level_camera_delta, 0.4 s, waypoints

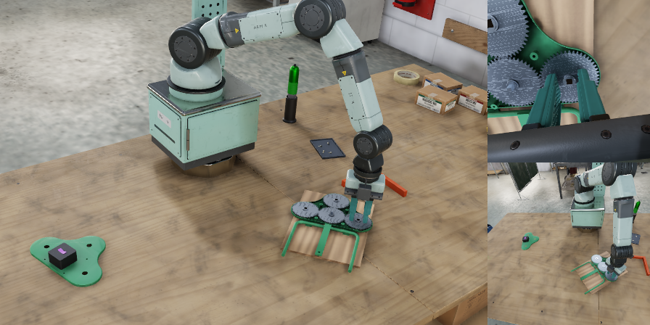R 350 941 1303, 0 100 0, 98 0 -21, 24. Camera 1736, 3 52 85, 100 -5 0

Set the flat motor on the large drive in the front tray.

R442466484500489500540
